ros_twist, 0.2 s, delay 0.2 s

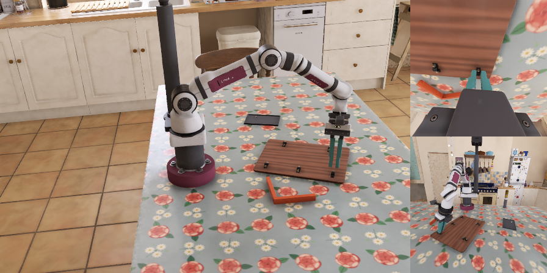R 485 -70 42, -15 -35 -92, 92 -39 0, 10. Camera 45 -1306 819, 1 89 -46, 100 -4 -7

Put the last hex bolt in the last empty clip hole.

twist: {linear: {x: 0.025, y: 0.127, z: 0.024}, angular: {x: 0.09, y: -0.03, z: 0.46}}
gripper: {position: 0.010}
